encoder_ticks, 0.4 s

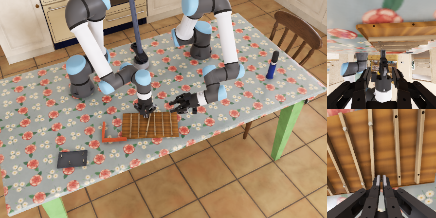R joints 17 13 126 138 90 -131, 454 -157 802, 0 0 -100, -53 -85 0, 5. L joints 10 32 105 104 26 54, 512 -17 853, -39 -84 -37, 90 -43 1, 48. Camera 1603 -565 2151, -62 28 -73, 42 91 -1
2247,2196,3477,3621,3074,559,5,2165,2416,3238,3237,2349,2667,48

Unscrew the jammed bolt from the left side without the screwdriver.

2248,2203,3477,3631,3075,530,0,2165,2416,3238,3235,2349,2666,48
